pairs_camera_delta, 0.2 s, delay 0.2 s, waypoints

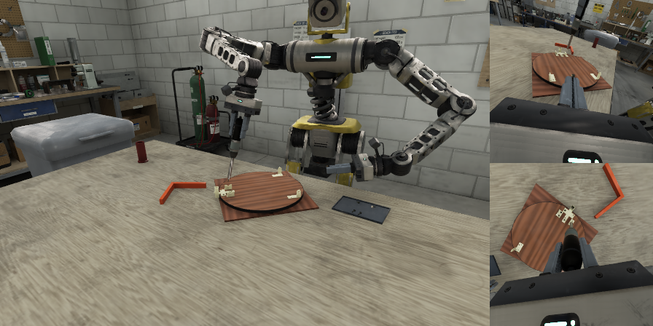R -25 -98 961, -19 94 28, -86 -30 42, 31. L 278 22 947, -96 10 25, 19 -37 91, 2. Base. Camera 481, -4 -93 -37

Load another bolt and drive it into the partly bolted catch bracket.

R: position x=+5 y=+18 z=+14 rotation rx=+0.3 ry=+0.3 rz=-0.9 grip=-10 | L: position x=+0 y=-1 z=+0 grip=-2 | base forward=+0 left=+0 turn_left=+0.0
